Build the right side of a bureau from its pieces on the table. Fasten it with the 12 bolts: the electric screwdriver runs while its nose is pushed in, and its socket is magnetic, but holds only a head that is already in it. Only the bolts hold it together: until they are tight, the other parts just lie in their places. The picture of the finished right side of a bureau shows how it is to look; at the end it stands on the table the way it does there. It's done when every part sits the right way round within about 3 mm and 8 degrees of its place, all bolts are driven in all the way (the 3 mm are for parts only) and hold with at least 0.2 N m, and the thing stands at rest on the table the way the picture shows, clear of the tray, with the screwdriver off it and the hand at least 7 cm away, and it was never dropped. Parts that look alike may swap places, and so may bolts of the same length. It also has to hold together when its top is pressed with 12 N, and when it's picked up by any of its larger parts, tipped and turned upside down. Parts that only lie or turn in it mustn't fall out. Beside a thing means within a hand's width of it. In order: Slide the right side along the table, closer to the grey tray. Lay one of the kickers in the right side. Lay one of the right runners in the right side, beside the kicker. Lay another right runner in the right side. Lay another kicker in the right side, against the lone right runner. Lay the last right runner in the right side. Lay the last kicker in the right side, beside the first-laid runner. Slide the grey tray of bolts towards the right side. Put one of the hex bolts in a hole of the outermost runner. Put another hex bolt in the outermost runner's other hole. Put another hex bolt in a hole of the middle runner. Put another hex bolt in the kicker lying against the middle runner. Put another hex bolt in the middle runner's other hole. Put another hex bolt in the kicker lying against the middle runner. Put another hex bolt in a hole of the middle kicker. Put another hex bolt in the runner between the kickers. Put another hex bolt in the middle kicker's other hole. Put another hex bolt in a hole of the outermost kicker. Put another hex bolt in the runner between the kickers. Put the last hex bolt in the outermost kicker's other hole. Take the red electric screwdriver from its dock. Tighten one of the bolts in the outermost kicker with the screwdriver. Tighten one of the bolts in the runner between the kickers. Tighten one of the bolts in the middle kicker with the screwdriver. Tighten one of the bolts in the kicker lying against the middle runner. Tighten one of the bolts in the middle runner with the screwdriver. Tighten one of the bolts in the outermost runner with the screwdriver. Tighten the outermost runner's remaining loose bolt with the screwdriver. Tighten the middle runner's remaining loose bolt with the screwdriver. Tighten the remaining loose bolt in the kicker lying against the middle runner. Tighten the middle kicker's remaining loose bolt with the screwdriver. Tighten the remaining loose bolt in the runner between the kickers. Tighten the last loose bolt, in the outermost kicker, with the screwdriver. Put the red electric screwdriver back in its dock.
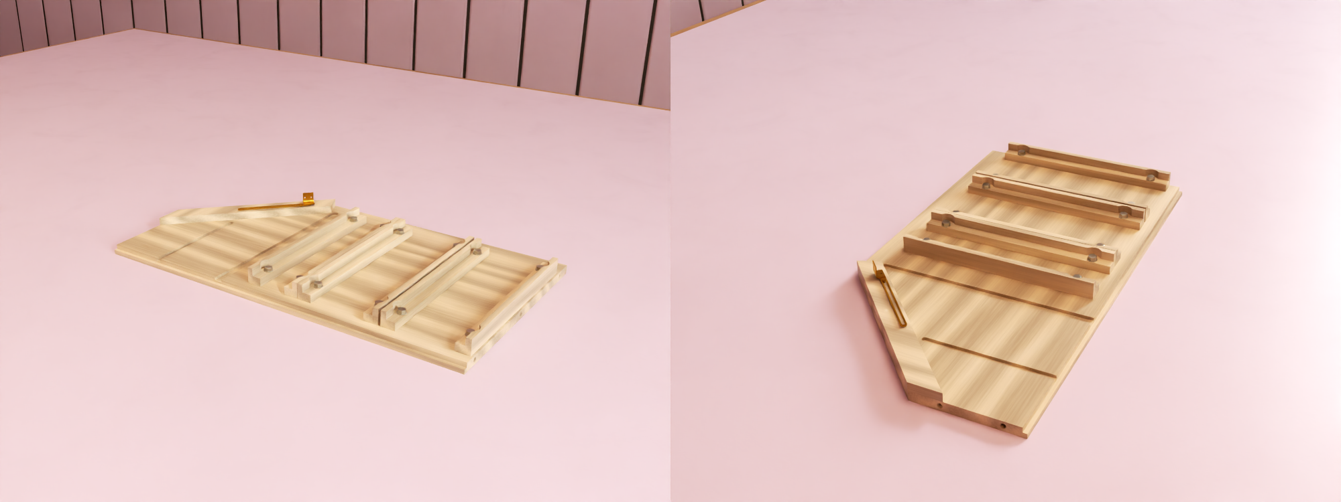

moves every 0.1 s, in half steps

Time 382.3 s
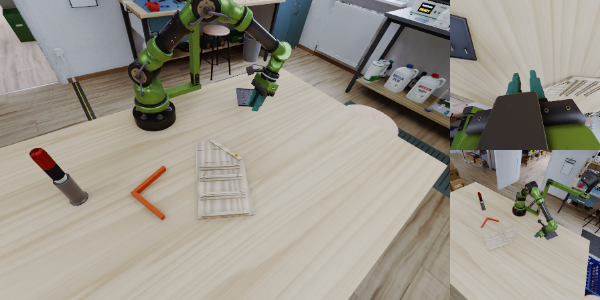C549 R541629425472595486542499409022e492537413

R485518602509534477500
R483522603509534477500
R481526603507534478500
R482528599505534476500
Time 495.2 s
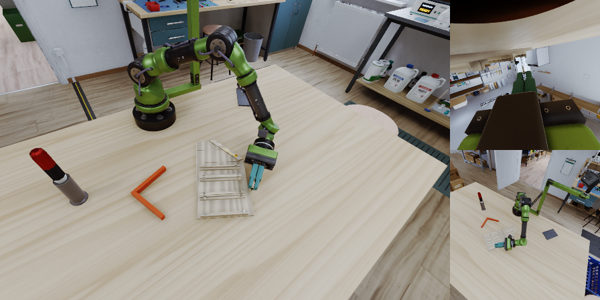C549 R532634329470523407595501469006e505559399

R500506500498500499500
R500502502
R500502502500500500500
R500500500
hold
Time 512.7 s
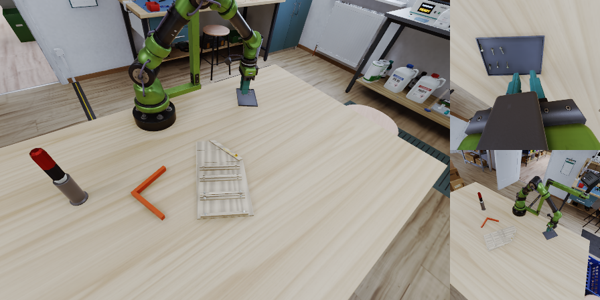C549 R535636465500600500515500401022e488533423

R488528569500524500500e532528523
R493526539500514500500
R495520515502506500500e515514501
hold
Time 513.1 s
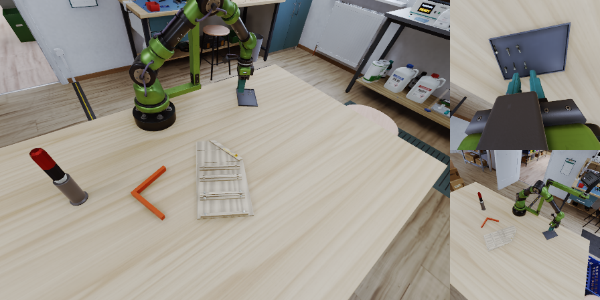C549 R533641475500600500504500400022e494538427

R500502500
hold
hold
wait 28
R500502500499500502491
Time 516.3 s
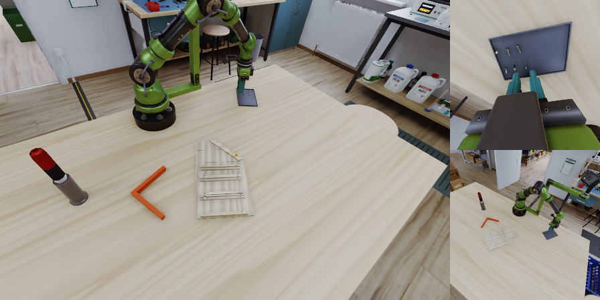C549 R533641475500600501503501400022e494538426

R501510496500500508500
R501516494499500513490
R501516496498502511500
R500514498
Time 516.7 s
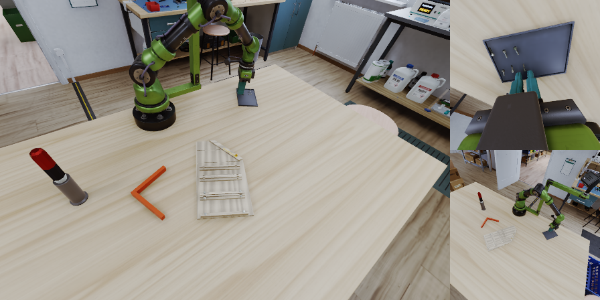C549 R534644474493600500503500400012e497542426

R500512500500500502500
R500510500
R502508500
R500506498
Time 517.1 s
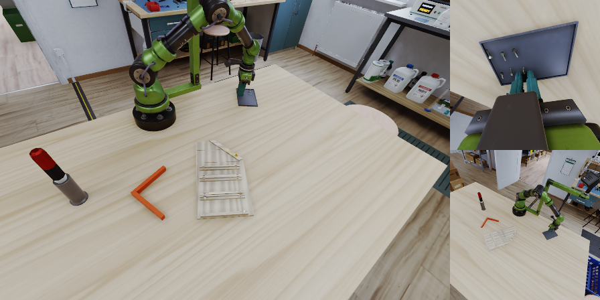C549 R534646474492600500503500400012e498543426

R500504500
R500504500500500500488
hold
hold
hold
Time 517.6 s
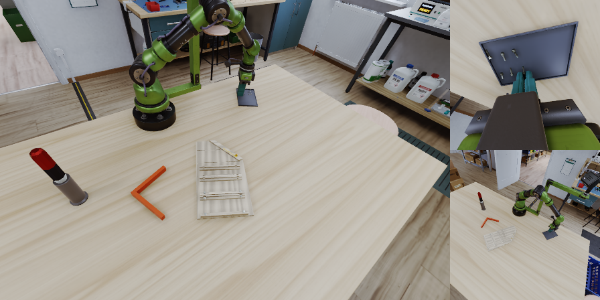C549 R534646474492600500503500400007e499543426

hold
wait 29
R500494500
R500478500
R501462487500498502500
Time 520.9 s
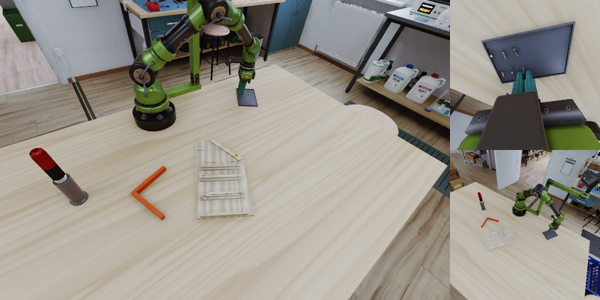C549 R534643474492600500503500400006e498542426

R501452469500492508500
R501454444498486517500
R501460419497482523500
R502466405496478526500
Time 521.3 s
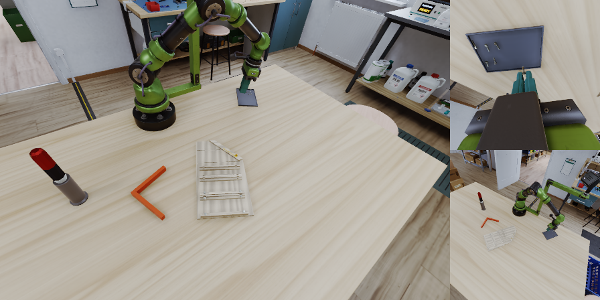C549 R534634460479598498514501401006e495539419

R501472399494478528500
R498478398492478529500
R498482396492478527500
R495484394491478525500
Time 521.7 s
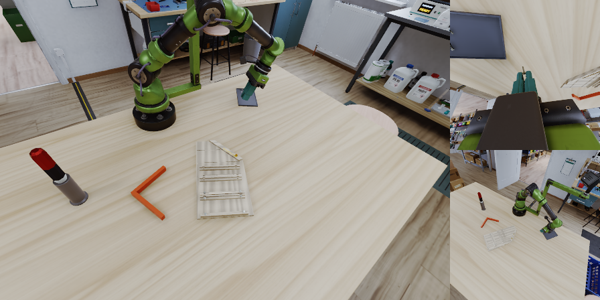C549 R534629438462592488530500405006e495540413

R493488393490478525500
R491488393490478525500e507512480
R489490394489478523500
R485492393487478524500
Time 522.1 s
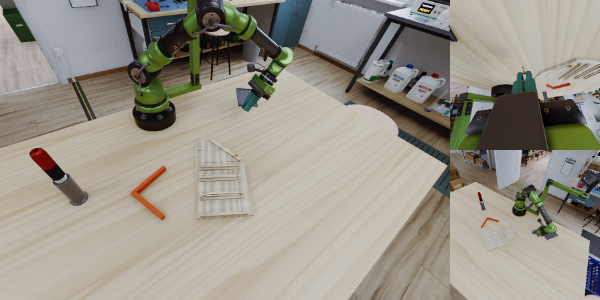C549 R532626415449582474545500411006e496542408

R481494394487478524500
R479494394487478522500
R474496393486480520500
R471498396484480520500
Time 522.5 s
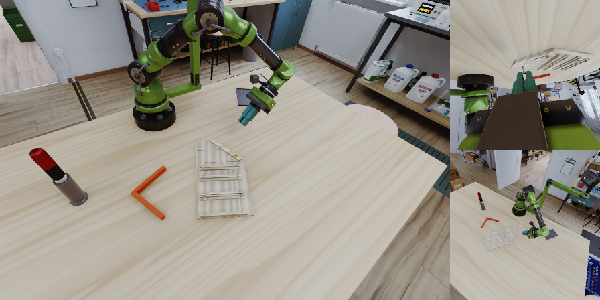C549 R527625391442570459558500419006e496542406

R469498396484478520500
R468500399482478521500
R464502400482478519500
R460506403480476519500e495502481
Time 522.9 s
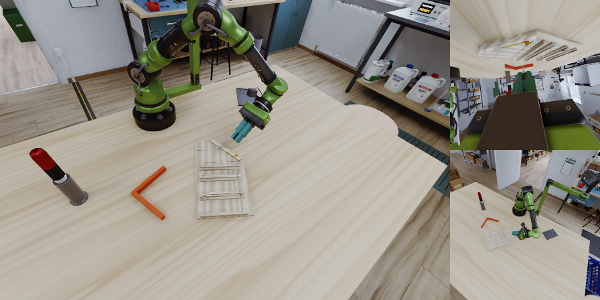C549 R519626369441555441571500429006e495543404

R456506403480476519500
R455510408477476518500
R452514409477476518500
R453520415477476516500
